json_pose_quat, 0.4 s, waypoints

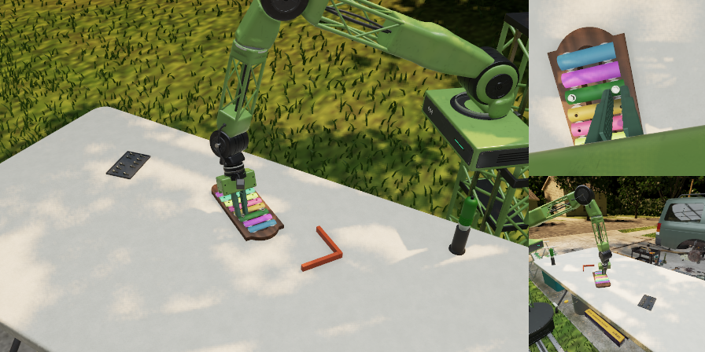R 816 73 23, -10 35 -93, 94 33 2, 14. Base. Camera 979 1360 1123, -14 -80 -59, -99 17 1
{"arm": {"position": [0.816, 0.073, 0.023], "rotation": [0.142, -0.566, -0.804, -0.115], "gripper": 0.014}, "base": [0.000, 0.000, 0.000]}

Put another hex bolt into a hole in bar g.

{"arm": {"position": [0.816, 0.072, 0.047], "rotation": [0.087, -0.631, -0.762, -0.112]}}
